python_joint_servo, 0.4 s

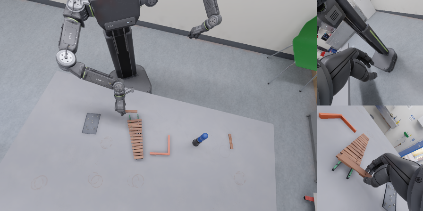R joints 77 31 -108 88 38 -65 98, 588 -153 107, -1 -1 -100, 94 -34 -1, 12, tips 13 25 104, 20 49 106, 5 49 105, -8 36 47, -18 35 43. L joints 7 111 -43 97 136 -81 -143, 254 496 230, 0 1 -100, 55 83 1, 21, tips 12 -22 105, 20 -56 105, 5 -56 105, -8 -34 56, -18 -33 50. Torso joints 781. Base. Camera 1027 -134 1137, -35 19 -92, 36 93 5
right.servo_j([1.346, 0.547, -1.880, 1.529, 0.671, -1.137, 1.703])
right.gripper.move(0.012)
right.move_thumb(0.013, 0.025, 0.104)
right.move_index(0.020, 0.049, 0.106)
right.move_middle(0.005, 0.049, 0.105)
right.move_ring(-0.008, 0.036, 0.047)
right.move_little(-0.018, 0.035, 0.043)
left.servo_j([0.120, 1.933, -0.757, 1.700, 2.379, -1.417, -2.487])
left.gripper.move(0.021)
left.move_thumb(0.012, -0.022, 0.105)
left.move_index(0.020, -0.056, 0.105)
left.move_middle(0.005, -0.056, 0.105)
left.move_ring(-0.008, -0.034, 0.056)
left.move_little(-0.018, -0.033, 0.050)
torso.move(0.781)
base.move(0.000, 0.000, 0.000)

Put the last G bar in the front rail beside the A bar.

right.servo_j([1.230, 0.428, -1.865, 1.327, 0.623, -1.147, 1.809])
right.gripper.move(0.000)
right.move_thumb(0.014, 0.039, 0.100)
right.move_index(0.019, 0.042, 0.103)
right.move_middle(0.005, 0.043, 0.103)
right.move_ring(-0.009, 0.036, 0.047)
right.move_little(-0.018, 0.034, 0.044)
left.servo_j([0.120, 1.931, -0.759, 1.700, 2.380, -1.417, -2.488])
left.move_middle(0.005, -0.057, 0.105)
left.move_ring(-0.008, -0.034, 0.055)
left.move_little(-0.018, -0.033, 0.049)
